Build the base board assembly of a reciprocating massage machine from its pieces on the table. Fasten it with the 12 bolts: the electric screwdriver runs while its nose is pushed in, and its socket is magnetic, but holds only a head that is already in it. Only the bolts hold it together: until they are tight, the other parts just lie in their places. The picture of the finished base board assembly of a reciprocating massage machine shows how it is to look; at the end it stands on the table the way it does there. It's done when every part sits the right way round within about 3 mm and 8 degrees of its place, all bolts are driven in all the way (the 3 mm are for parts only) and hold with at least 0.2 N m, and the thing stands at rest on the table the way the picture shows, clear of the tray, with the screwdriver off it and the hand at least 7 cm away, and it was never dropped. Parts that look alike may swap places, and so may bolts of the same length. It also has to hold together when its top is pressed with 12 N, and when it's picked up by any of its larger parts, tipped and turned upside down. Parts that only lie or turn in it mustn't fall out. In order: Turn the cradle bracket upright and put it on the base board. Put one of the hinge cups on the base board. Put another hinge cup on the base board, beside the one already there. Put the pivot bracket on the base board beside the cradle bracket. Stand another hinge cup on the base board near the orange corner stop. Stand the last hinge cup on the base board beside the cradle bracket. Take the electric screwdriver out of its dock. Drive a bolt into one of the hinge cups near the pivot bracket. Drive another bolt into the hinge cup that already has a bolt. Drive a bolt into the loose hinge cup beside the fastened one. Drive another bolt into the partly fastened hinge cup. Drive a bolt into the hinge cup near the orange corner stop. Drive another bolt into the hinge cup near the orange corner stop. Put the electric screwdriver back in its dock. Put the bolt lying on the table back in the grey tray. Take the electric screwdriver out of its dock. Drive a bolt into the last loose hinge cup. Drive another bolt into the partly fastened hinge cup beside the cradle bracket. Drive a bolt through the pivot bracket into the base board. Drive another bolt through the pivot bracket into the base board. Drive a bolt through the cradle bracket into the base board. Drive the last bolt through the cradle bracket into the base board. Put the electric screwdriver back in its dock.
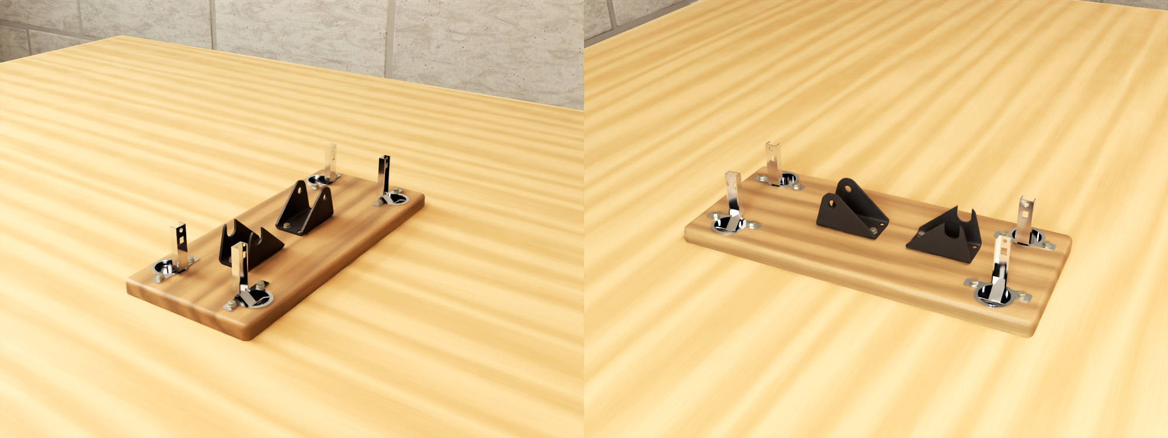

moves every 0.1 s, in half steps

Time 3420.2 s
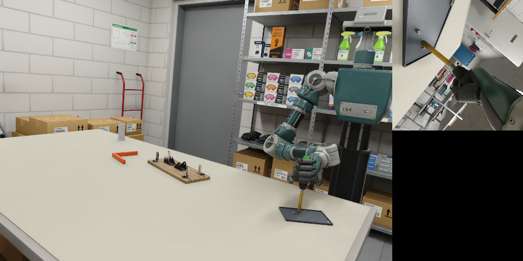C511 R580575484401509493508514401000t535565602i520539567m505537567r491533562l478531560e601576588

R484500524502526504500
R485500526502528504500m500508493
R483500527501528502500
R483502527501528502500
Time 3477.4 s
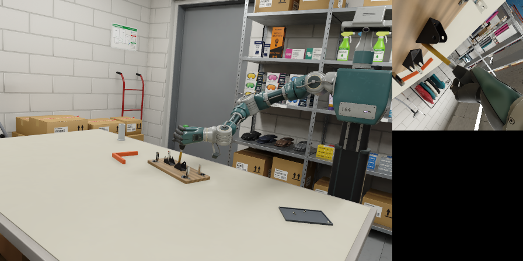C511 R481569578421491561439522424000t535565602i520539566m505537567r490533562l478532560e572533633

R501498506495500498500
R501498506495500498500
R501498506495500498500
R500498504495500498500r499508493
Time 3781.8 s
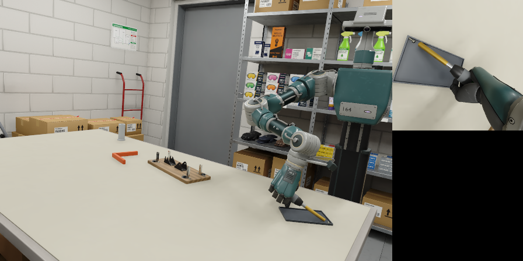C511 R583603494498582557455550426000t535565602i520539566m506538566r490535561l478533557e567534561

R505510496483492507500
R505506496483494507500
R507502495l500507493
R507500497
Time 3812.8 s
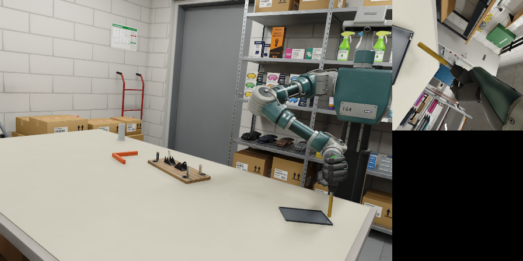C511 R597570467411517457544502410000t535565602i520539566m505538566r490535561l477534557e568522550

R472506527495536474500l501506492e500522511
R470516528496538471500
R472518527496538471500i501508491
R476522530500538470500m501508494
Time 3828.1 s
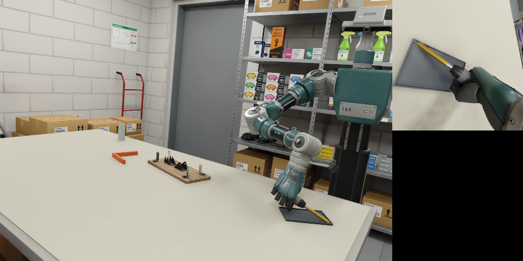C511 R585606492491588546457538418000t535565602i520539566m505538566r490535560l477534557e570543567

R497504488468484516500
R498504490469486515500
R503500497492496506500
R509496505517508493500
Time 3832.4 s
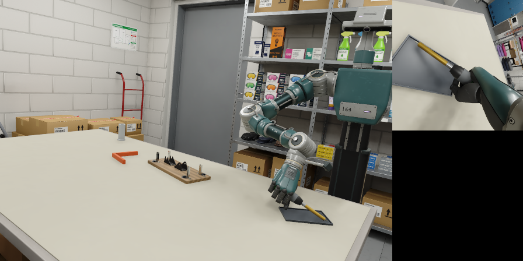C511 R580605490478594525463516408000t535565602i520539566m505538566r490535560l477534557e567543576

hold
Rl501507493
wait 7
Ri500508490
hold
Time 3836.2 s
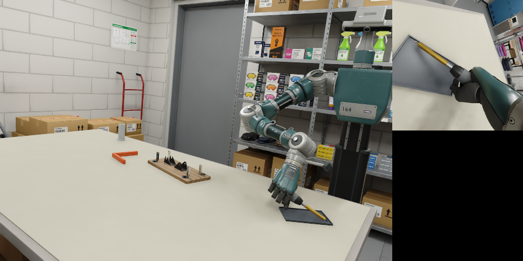C511 R580605490478594525463516408000t535565602i520539566m506538566r490535560l477534557e567543576

Rl501507493
hold
hold
Ri500508490
hold
Rr499509496
hold
Rm500508493
hold
Rl500506493
hold
Rr499509496
Rm501508494
Ri501507490
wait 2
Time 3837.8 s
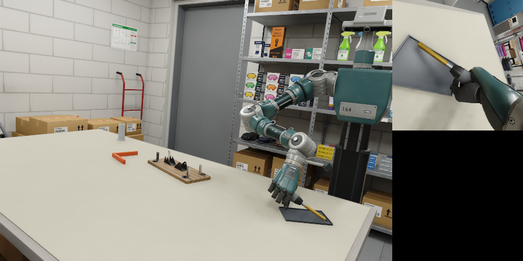C511 R580605490478594525463516408000t535565602i520539566m506538566r490535560l477534557e567543576

Rr499509496
hold
Rm499507493
hold
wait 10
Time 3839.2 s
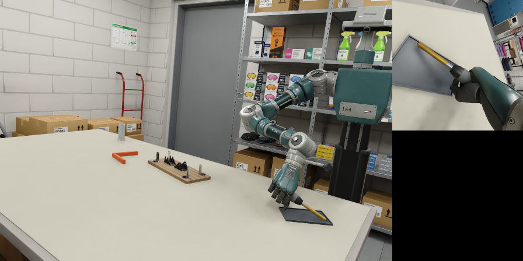C511 R580605490478594525463516408000t535565602i520539566m505538566r490535560l477534557e567543576

hold
Rm500508494
hold
hold
hold
hold
hold
Rl501506492
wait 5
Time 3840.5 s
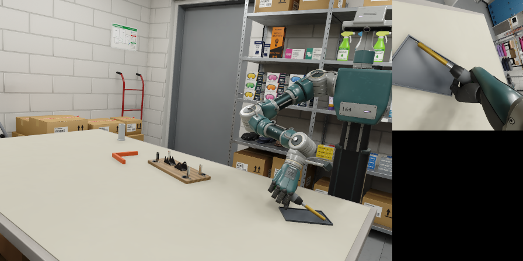C511 R580605490478594525463516408000t535565602i520539566m505538566r490535560l477534557e567543576

hold
hold
hold
Rl501507493
hold
hold
Rm500507493
hold
Rl500506493
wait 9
Rm500508494
hold
hold
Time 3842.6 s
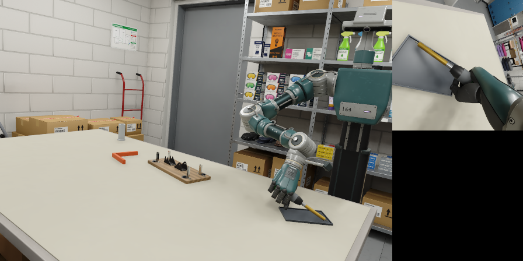C511 R580605490478594525463516408000t535565602i520539566m506538566r490535560l477534557e567543576

hold
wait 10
Rl500507494
hold
hold
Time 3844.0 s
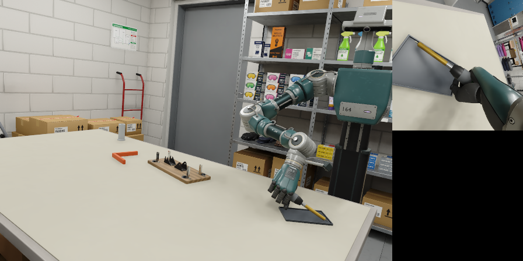C511 R580605490478594525463516408000t535565602i520539566m506538566r490535560l477534557e567543576

hold
hold
Rm499507493
Ri500507490l501506493
hold
hold
Rl500506492
hold
hold
Rm500508493
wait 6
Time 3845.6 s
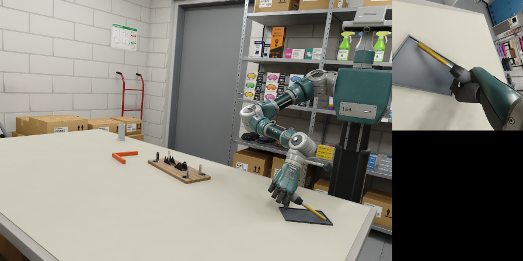C511 R580605490478594525463516408000t535565602i520539566m505538566r490535560l477534557e567543576

Rm501508494
hold
hold
Rl501506492
Ri501507490
hold
Rm499507493
Rl501507493
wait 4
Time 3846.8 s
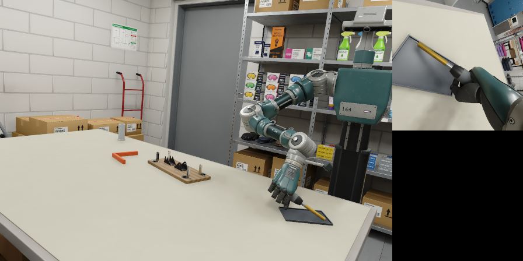C511 R580605490478594525463516408000t535565602i520539566m505538566r490535560l478534557e567543576

Rm500508494
hold
hold
hold
Rl500506493
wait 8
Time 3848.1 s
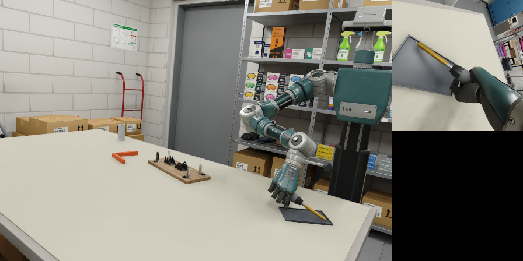C511 R580605490478594525463516408000t535565602i520539566m505538566r490535560l477534557e567543576

hold
hold
hold
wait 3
R502490499
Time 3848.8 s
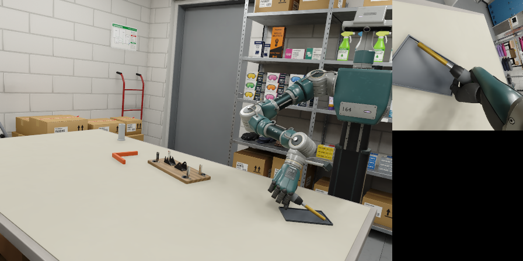C511 R580605490478594525463516408000t535565602i520539566m505538566r490535560l477534557e567543576

R502482499503500501500
R503468501504500505500
R506454499506500508500l500507494
R506456498506500508500e493480479
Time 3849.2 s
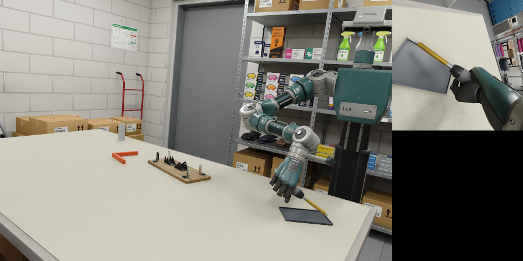C511 R580598490474592529462518409000t535565602i520539566m505538566r490535560l477534557e566541574

R504466498504500505500
R502480499m500507493
hold
hold
Rl501506493
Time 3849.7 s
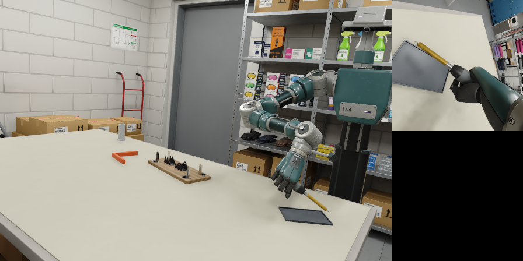C511 R580595490473592530462519409000t535565602i520539566m506538566r490535560l477534558e565538572

hold
hold
hold
Ri500508490
Rl500506492
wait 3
Re510520502
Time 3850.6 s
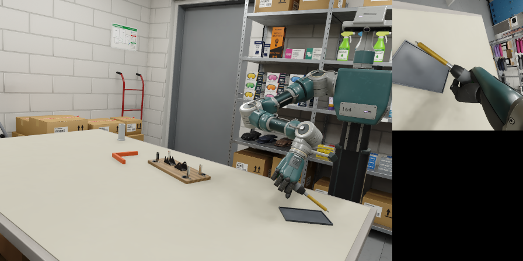C511 R580595490473592530462519409000t535565602i520539566m506538566r490535560l477534557e565539572

Re524546510
R504498500e541570515
Re559596521
Re555576516
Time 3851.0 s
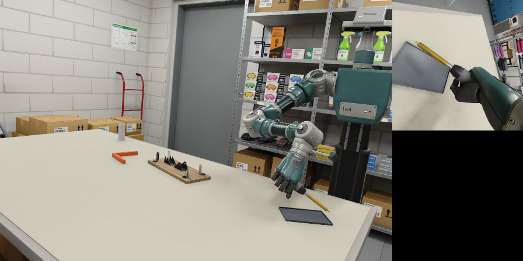C511 R581595490474592530462519409000t535565602i520539566m506538566r490535560l477534557e572550575

R500496500499500503500e551560507
Rl501507493e556558504
Re559556501
Re563552499
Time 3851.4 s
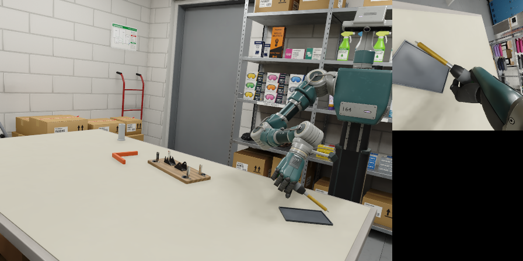C511 R580594490473591530462519409000t535565602i520539566m506538566r490535560l477534557e584563576

Rm500508494e568550495
Re568542491
Ri501507490
Re514508496
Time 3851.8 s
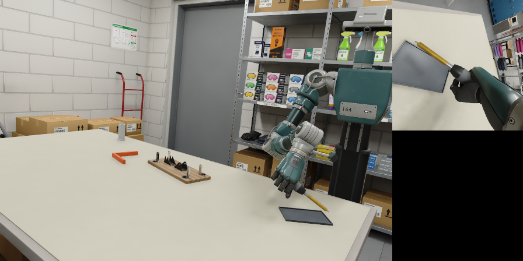C511 R580595490473591530462519410000t535565602i520539566m506538566r490535560l478534557e596571575

hold
R503498501500500500500
hold
Rm499508494
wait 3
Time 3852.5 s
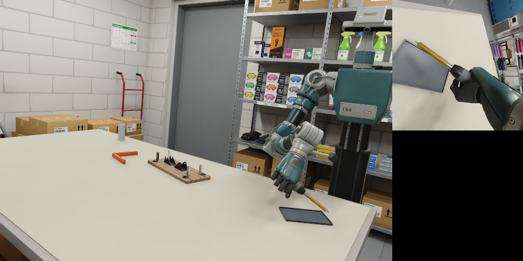C511 R580595490473591531462519410000t535565602i520539566m505538566r490535560l477534557e597572575

Rl500506493
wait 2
R496494506501500502500
R485490515502500504500m500508493
R469482530505500507500
R457476547508502509500
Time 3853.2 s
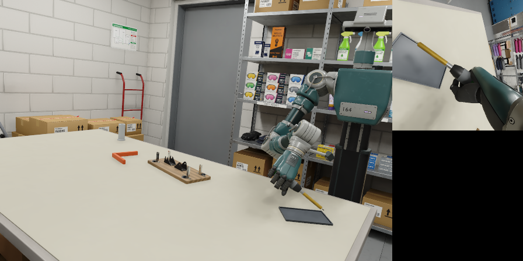C511 R576593494470590532461520410000t535565602i520539566m505538566r490535560l477534557e595571577

R445472554510502513500
R441470555513500514500
R441470555512500512500m500508493
R443472555510502513500
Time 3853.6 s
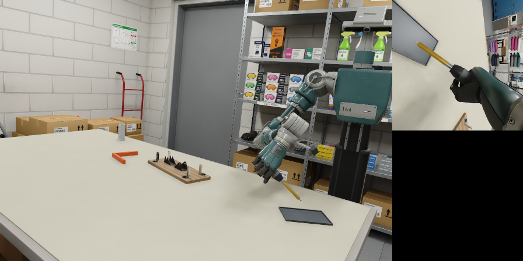C511 R563587506462583540458523412000t535565602i520539566m505538566r490535560l477534557e587567585

R443474555511502515500
R443472555511502515500
R445470554510502513500
R447470553510502513500
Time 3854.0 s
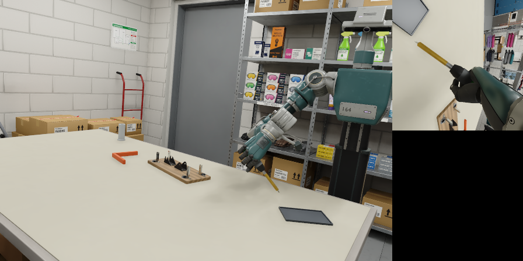C511 R551582517454576546455525414000t535565602i520539566m505538566r490535560l477534557e581562594

R447472553511502515500
R445472554511500515500
R444472557513502514500m501508494
R443472559513502514500
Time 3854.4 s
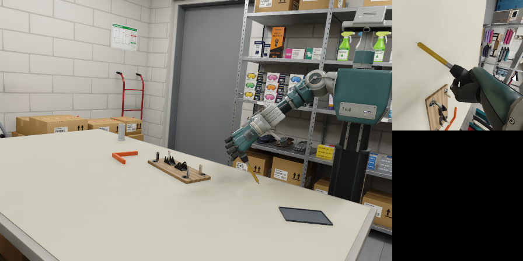C511 R538575529447567552452527417000t535565602i520539566m505538566r490535560l477534557e576556603

R441470560511502517500
R439468561511502517500m500508494
R439470561511502517500
R439472561511502517500e485452552
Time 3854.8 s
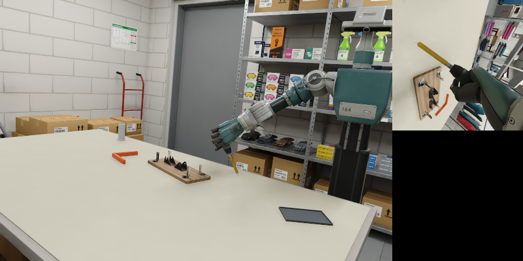C511 R522568544440553560446529421000t535565602i520539566m506538566r490535560l477534557e572548614

R439472561511502517500
R439472561511502517500m499508494
R439472561511502517500
R441472560510502518500
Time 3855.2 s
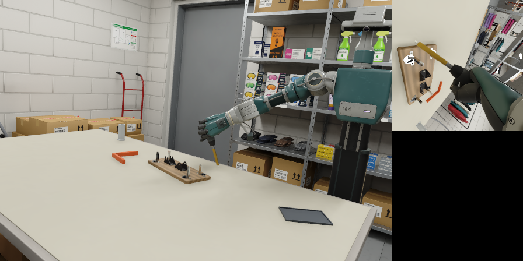C511 R509563556435540565442529424000t535565602i520539566m506538566r490535560l477534557e570538624

R443476561510502518500
R443478561511502517500
R443478561512502519500i501508491
R444478558510502519500l501507493
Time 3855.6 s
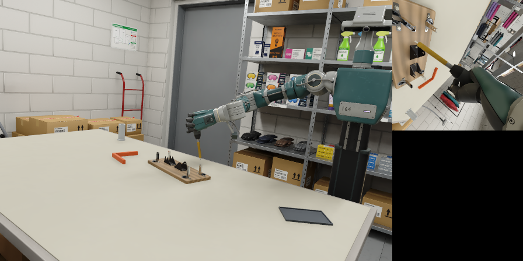C511 R494557571432523569436527428000t535565602i520539566m505538566r490535560l477534557e569529632

R444478558510502518500m500507493
R444478558510502518500
R444480558510502518500
R444482557510502518500
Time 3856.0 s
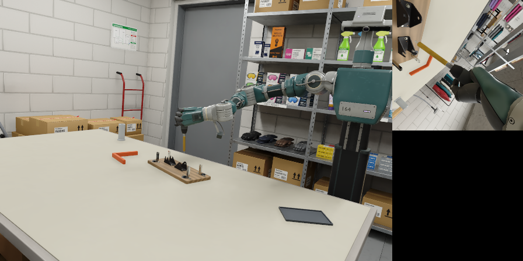C511 R481552584431508572431523431000t535565602i520539566m505538566r490535560l478534557e569522636

R448488552510502518500
R457496547509502516500
R475512532507502512500
R492528517506500508500
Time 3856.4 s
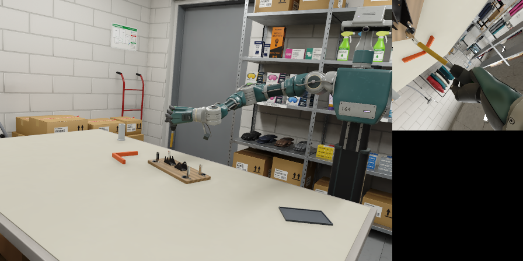C511 R471551594432495573427519434000t535565602i520539566m505538566r490535560l478534557e569522637

R503540503505500507500i500507490l500506493
R510542498503500507500m500508494
R509534496502500506500e503530488
R508522499502500504500
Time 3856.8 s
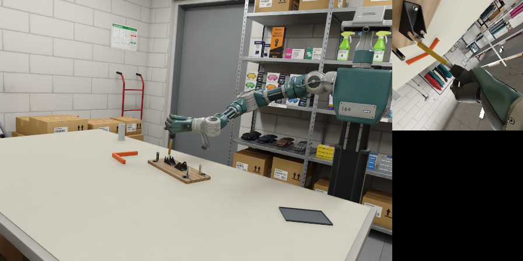C511 R471560594432489573426518435000t535565602i520539566m506538566r490535560l477534557e571530634

R506510499
hold
hold
hold
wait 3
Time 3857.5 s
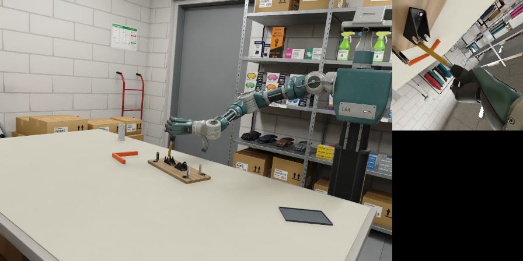C511 R472562594433488573426518435000t535565602i520539566m506538566r490535560l477534557e571531634

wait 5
Rr498509496
hold
hold
Ri501507490
hold
hold
hold
Rr499509496
